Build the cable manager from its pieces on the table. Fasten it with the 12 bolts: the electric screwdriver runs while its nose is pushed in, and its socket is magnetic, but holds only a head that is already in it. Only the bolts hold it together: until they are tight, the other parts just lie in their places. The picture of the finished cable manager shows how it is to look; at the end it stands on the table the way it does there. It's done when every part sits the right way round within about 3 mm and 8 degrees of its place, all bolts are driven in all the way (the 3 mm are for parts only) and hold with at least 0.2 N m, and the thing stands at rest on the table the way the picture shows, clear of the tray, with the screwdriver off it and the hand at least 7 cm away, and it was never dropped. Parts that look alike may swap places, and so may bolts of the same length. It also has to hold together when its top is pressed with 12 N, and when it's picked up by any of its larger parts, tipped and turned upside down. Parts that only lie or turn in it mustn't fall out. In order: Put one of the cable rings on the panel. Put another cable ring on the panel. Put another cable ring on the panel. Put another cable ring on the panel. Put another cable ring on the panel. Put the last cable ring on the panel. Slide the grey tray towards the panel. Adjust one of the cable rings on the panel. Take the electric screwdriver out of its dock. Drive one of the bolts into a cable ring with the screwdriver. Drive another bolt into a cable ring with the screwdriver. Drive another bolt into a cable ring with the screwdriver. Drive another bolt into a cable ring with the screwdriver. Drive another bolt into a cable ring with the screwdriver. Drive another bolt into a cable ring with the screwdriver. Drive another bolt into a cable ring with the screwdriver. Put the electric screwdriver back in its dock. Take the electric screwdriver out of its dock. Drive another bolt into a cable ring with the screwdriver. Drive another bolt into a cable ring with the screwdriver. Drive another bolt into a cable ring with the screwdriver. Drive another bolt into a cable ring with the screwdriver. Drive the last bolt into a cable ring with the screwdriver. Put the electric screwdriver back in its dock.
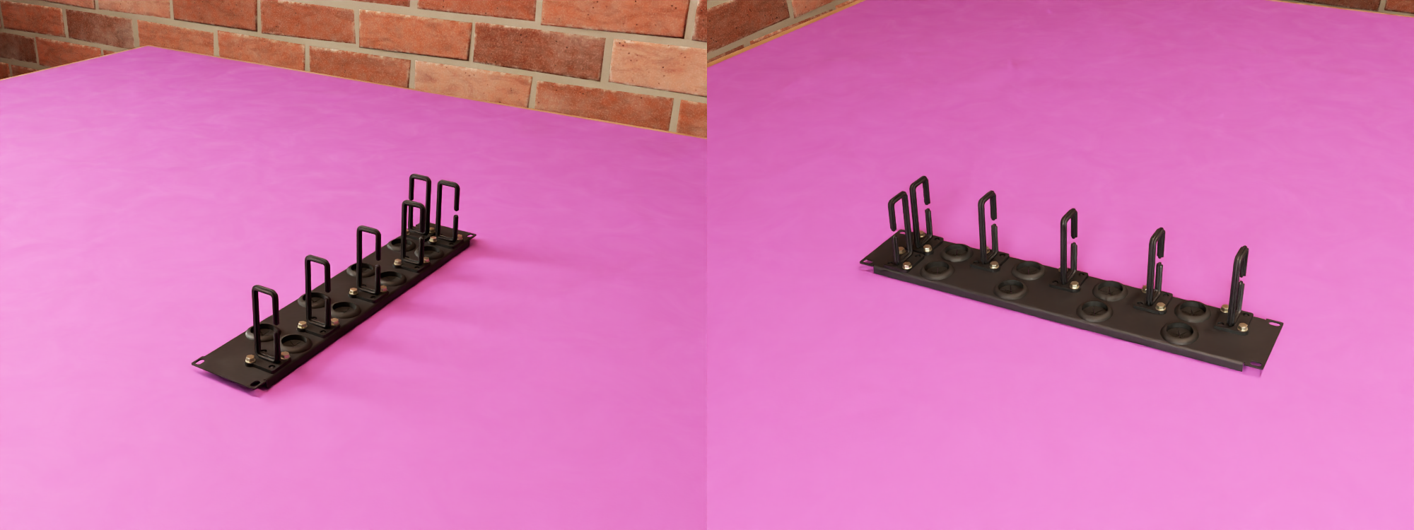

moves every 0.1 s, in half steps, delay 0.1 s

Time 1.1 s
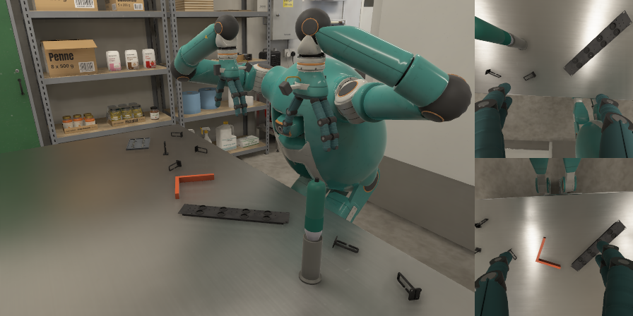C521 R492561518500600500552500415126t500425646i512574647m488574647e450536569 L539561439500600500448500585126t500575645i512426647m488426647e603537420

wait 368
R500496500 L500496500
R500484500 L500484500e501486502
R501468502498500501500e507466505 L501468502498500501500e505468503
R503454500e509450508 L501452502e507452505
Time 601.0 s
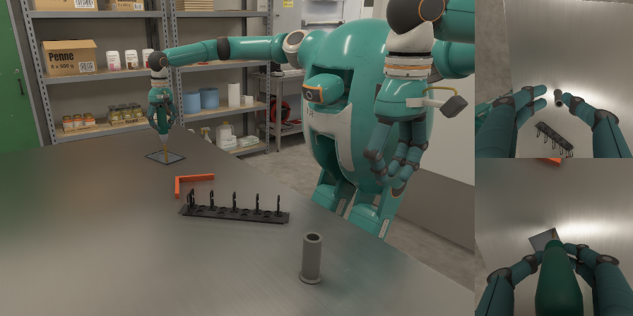C521 R429588561498600500411498454026t500478644i512522646m488521646e486522610 L559556372500600500415500448022t500520645i512481647m488482646e632507386

R501498502500566500500
R502498499500582500500
R502500499500588500500
R502498499500590500500
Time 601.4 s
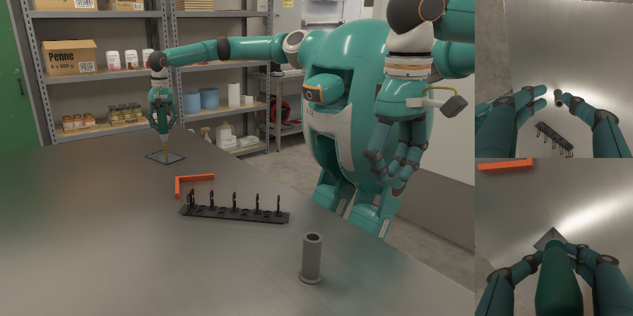C521 R430588561499600501400498504026t500478644i512522646m488521646e486523609 L559556372500600500415500448022t500520645i512481647m488482646e632507386

R500498497500590500500
R500498497500588500500
R500498497500586500500
R500498500500572500500
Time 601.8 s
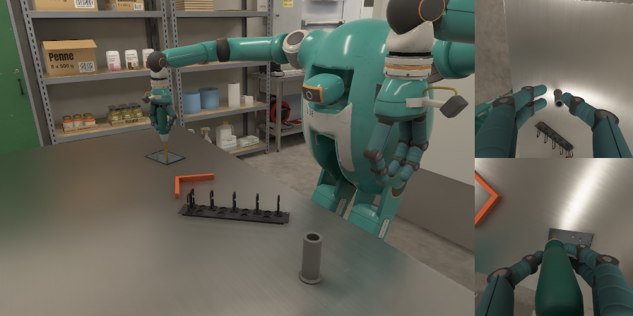C521 R430588560500600502424498565026t500478644i512522646m488521646e486524608 L559556372500600500415500448022t500520645i512481647m488482646e632507386

R503498503500548500500
R504498505500532500500
R504498505501528502500
R502498506500520500500
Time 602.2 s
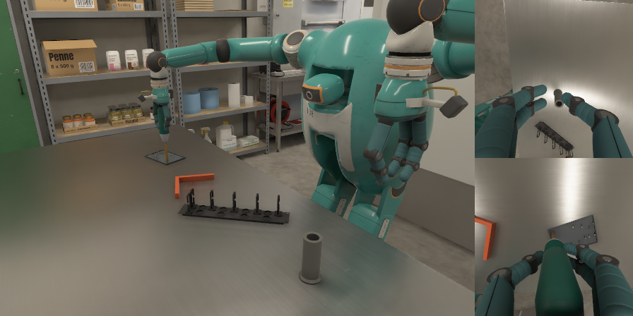C521 R430588561501600502451498587026t500478644i512522646m488521646e486524609 L559556372500600500415500448022t500520645i512481647m488482646e632507386

R505498509500512500500
R504498507
hold
hold
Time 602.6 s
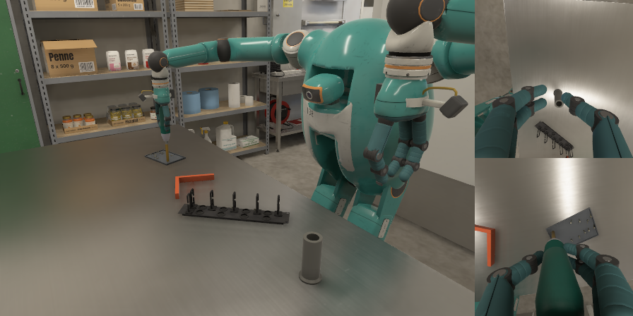C521 R431588562501600502458498591026t500478644i512522646m488521646e487524610 L559556372500600500415500448022t500520645i512481647m488482646e632507386

hold
Re504566499
hold
R502500506
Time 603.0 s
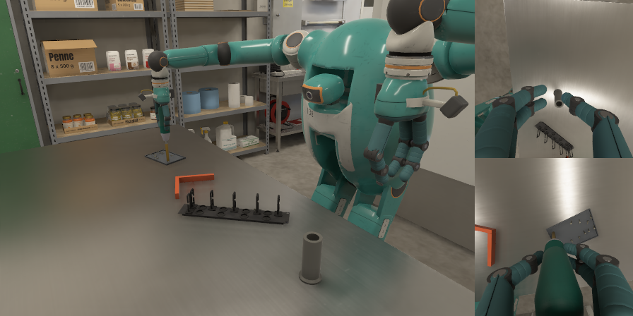C521 R431588562501600502457498590026t500479644i512522646m488521646e487532610 L559556372500600500415500448022t500520645i512481647m488482646e632508386

hold
hold
hold
hold
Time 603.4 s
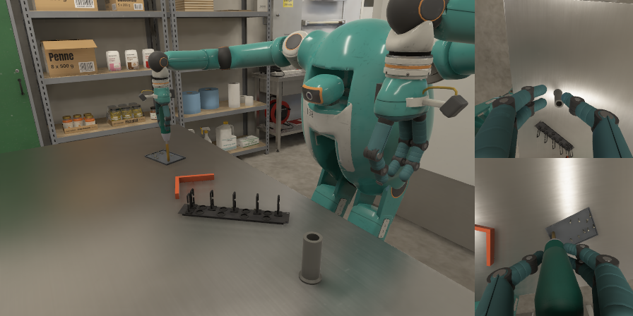C521 R431588563501600503458498591026t500478644i512522646m488521646e487532610 L559556372500600500415500448022t500520645i512481647m488482646e632507386

hold
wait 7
Rt500524489m500479491
hold
hold
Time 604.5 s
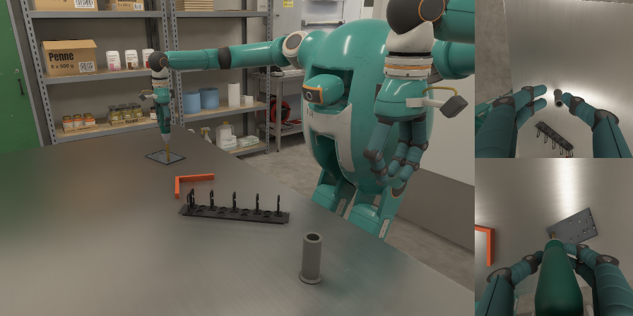C521 R431588562501600503457498590026t500478644i512522646m488521646e487532610 L559556372500600500415500448022t500520645i512481647m488482646e632507386

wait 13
R500498500500502500500
R499498498500510500500
R499498498500520500500
R499496498500542500500
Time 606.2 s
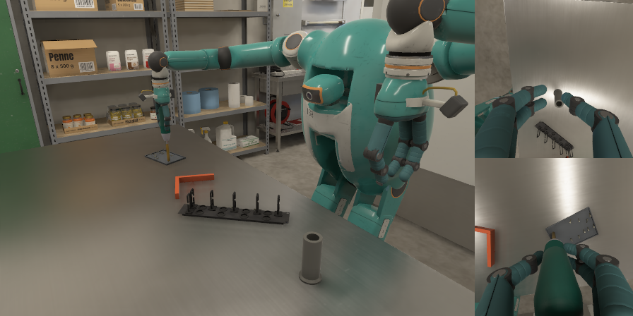C521 R431588562501600503460498592026t500478644i512521646m488521646e487532610 L559556372500600500415500448022t500520645i512481647m488482646e632507386

R497496500500562500500
R497498500500576500500
R500498500500582500500
R500498500500582500500
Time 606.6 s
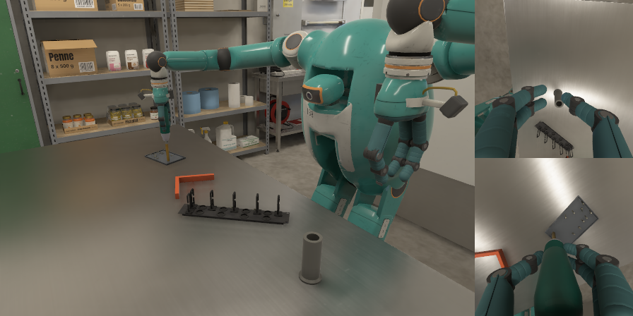C521 R430588562502600502501498600026t500478644i512521646m488521646e487533609 L559556372500600500415500448022t500520645i512481647m488482646e632507386

R500498500500576500500
R500500500500556500500
R502498499500534500500
R502498499500516500500
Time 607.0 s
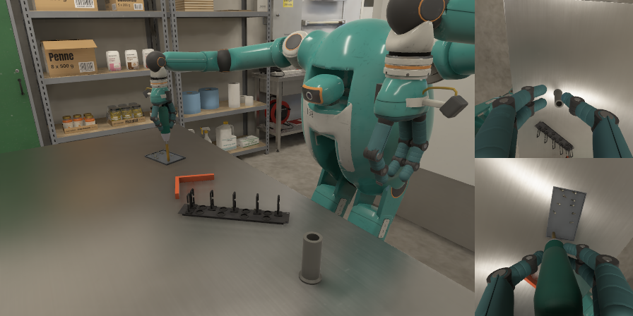C521 R430588562503600501554498584026t500478644i512521646m488521646e487535608 L559556372500600500415500448022t500520645i512481647m488482646e632507386

hold
hold
hold
Re501520494
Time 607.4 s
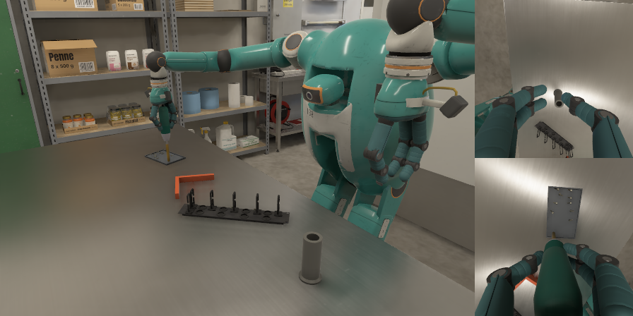C521 R430588562503600501558498581026t500478644i512521646m488521646e487535609 L559556372500600500415500448022t500520645i512481647m488482646e632507386

hold
hold
hold
hold
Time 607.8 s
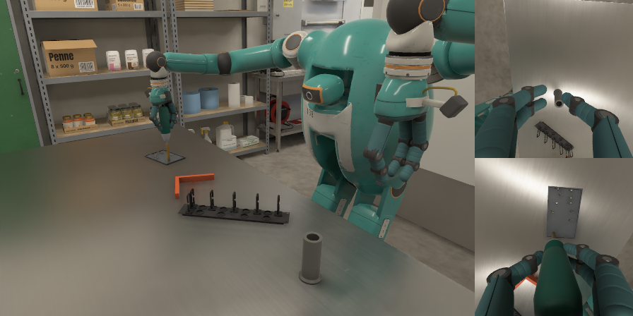C521 R430588562503600501558498582026t500478644i512521646m488521646e487537608 L559556372500600500415500448022t500520645i512481647m488482646e632507386

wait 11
R502496499
R502492499500492500500
R502488499500480500500
R502490499500456500500
R502496499500434500500
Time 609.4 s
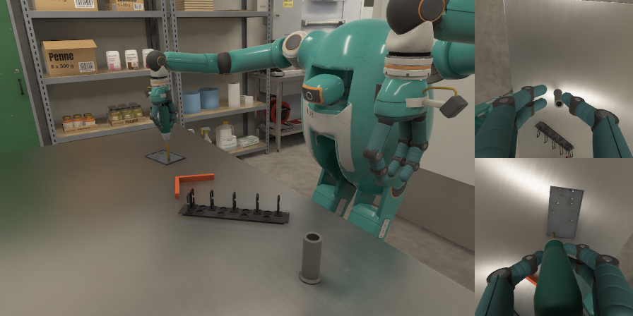C521 R430587562503600501549498587026t500478644i512521646m488521646e487537608 L559556372500600500415500448022t500520645i512481647m488482646e632507386

R502500499500434500500
R500502500500448500500
R500504500500470500500
R500504500
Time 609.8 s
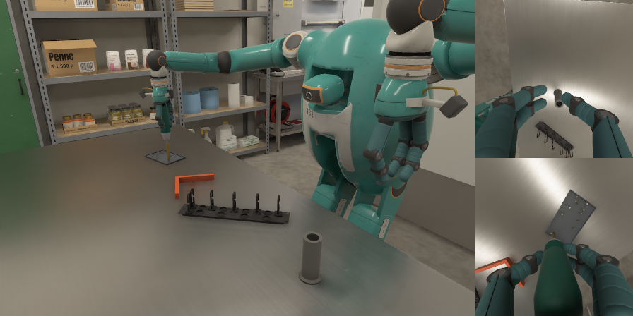C521 R431587562502600502508498600026t500478644i512521646m488521646e487536608 L559556372500600500415500448022t500520645i512481647m488482646e632507386

R500504500
hold
hold
hold
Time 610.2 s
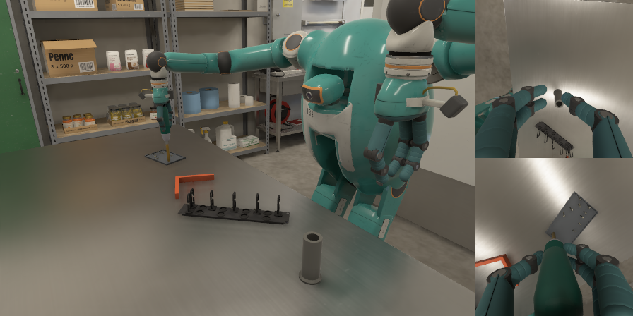C521 R430588562502600502506498600026t500478644i512521646m488521646e487537608 L559556372500600500415500448022t500520645i512481647m488482646e632507386

hold
hold
hold
hold
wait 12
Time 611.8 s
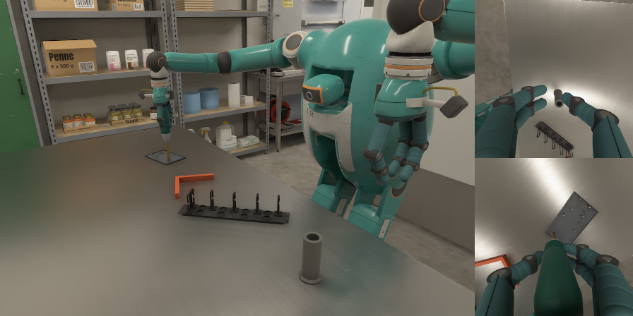C521 R430588562502600502506498600026t500478644i512521646m488521646e487537608 L559556372500600500415500448022t500520645i512481647m488482646e632507386

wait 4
R499500498500504500500
R499500498500510500500
R500500500500524500500
R500500500500544500500
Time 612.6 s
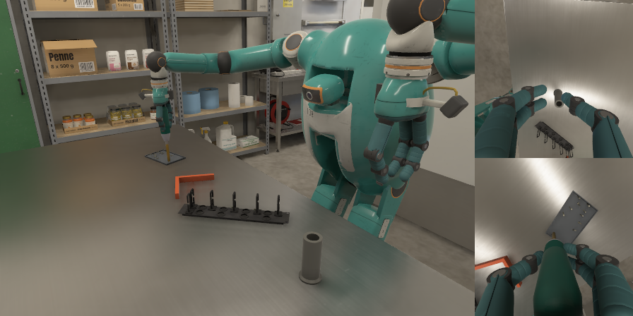C521 R430588562502600502515498599026t500478644i512521646m488521646e487537608 L559556372500600500415500448022t500520645i512481647m488482646e632507386

R500500500500558500500
R500500500500566500500
R502498496501562502500e502524493
R504498492501544502500e506572472
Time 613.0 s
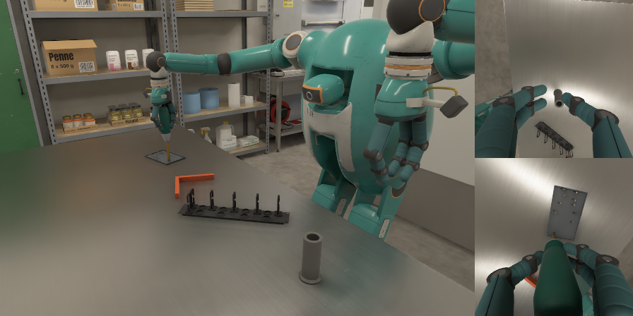C521 R430588562503600501553497585026t500478644i512521646m488521646e487538607 L559556372500600500415500448022t500520645i512481647m488482646e632507386

R506498495500530500500e511608447
R509500498499520498500e512584454
R512500495
R511498494503498500500
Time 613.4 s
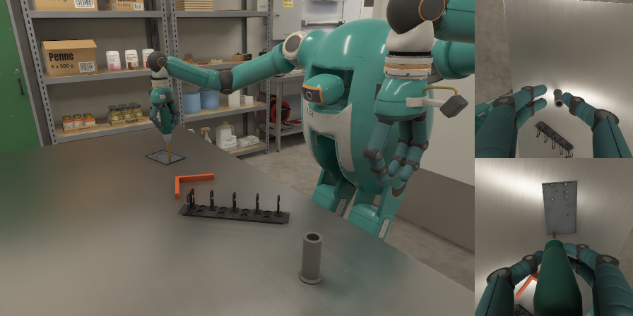C521 R432588560503600500569498573026t500478644i512521646m488521646e489555600 L559556372500600500415500448022t500520645i512481647m488482646e632507386

R509496492503492500500
R505496496500484500500e499488508
R498496501500478500500e497476518
R495492507500476500500e497468521
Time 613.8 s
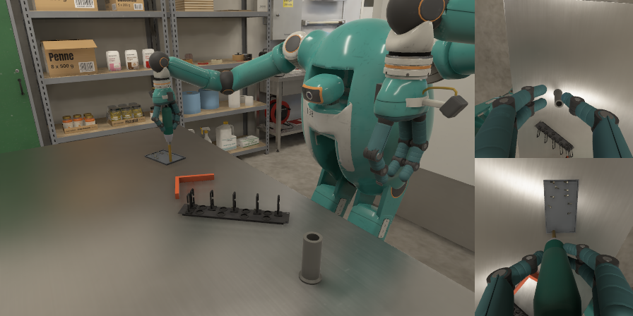C521 R433588560502600502561497579026t500478644i512521645m488521646e489553601 L559556372500600500415500448022t500520645i512481647m488482646e632507386

R495490507499478498500e495466519
R496478508497484500500e497462521
R502474512498488501500e499460524
R501470517497482503500e504458530
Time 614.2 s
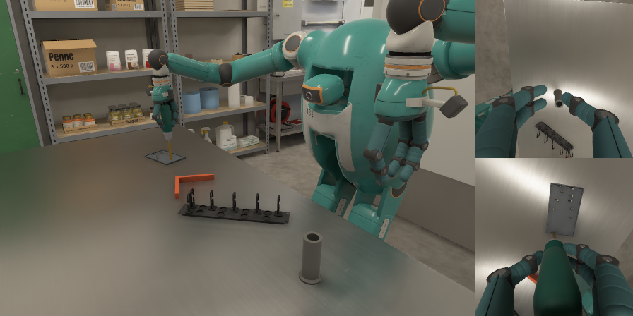C521 R432585561503600501551498586026t500478644i512521645m488521646e488548604 L559556372500600500415500448022t500520645i512481647m488482646e632507386

R501472523494470502500e508458535
R499480530493454504500
R497484534491442505500
R498488535489438506500
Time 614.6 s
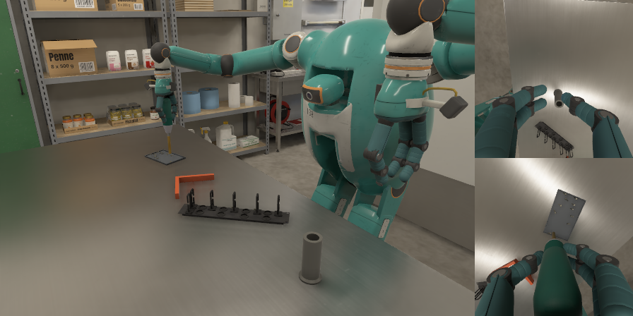C521 R432581566500600497526503596026t500478644i512521645m488521646e490540611 L559556372500600500415500448022t500520645i512481647m488482646e632507386

R498490535491436508500
R498490533492436509500
R500492528492436512500
R502492527490436513500
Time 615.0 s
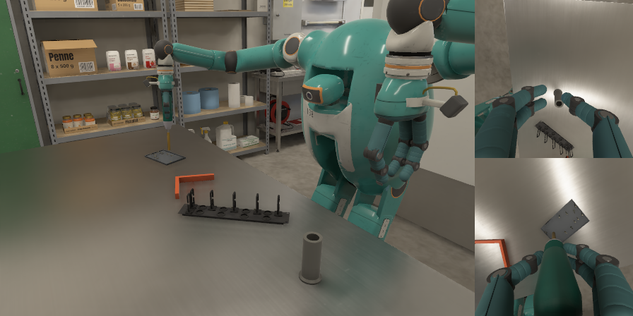C521 R432579573498599489479510597026t500478644i512521645m488521646e494537618 L559556372500600500415500448022t500520645i512481647m488482646e632507386

R500492526490438513500
R500494526491438515500
R502496522491438518500
R504496520492438519500
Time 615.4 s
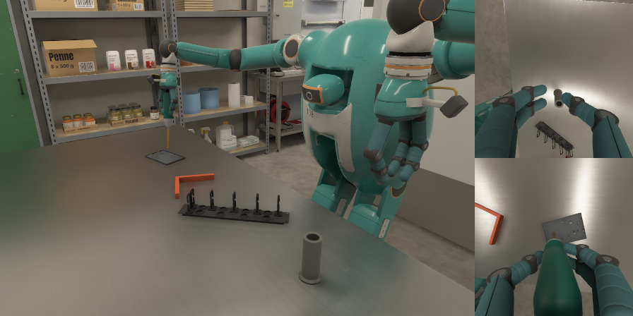C521 R432578579494598480437512577026t500478644i512521645m488521646e499536624 L559556372500600500415500448022t500520645i512481647m488482646e632507386

R504496520492438522500
R505498519492440522500
R507500518492440525500
R508504516493440526500
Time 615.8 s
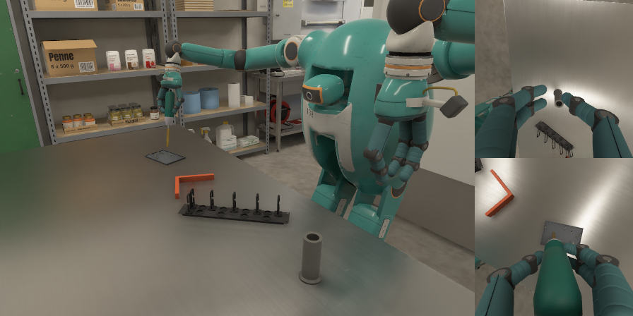C521 R433578583490595470409503540026t500478644i512521645m488521646e505537629 L559556372500600500415500448022t500520645i512481647m488482646e632507386

R510506515492442528500
R509506514491444530500
R509506514491444530500
R510508515491446533500
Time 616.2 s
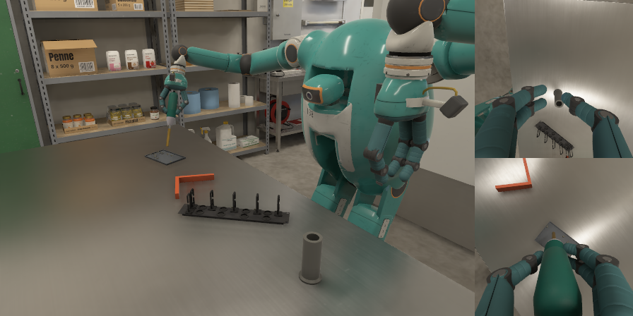C521 R434579586485590458401483499026t500478644i512521645m488521646e512542633 L559556372500600500415500448022t500520645i512481647m488482646e632507386

R511512514491448536500
R514518514491450539500
R516520513489452540500
R517524514489456543500
